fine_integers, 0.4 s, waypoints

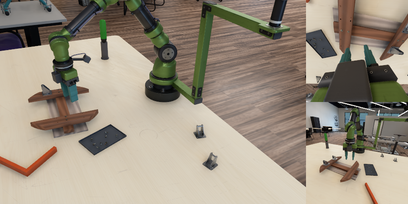R 433 29 112, -6 -2 -100, 27 -96 0, 42. Camera 602 977 674, -42 -74 -54, -88 47 3
43296,2883,11229,30975,4232,-1024,4228

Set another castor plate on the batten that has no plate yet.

33076,15935,10975,29845,8886,-1926,4227
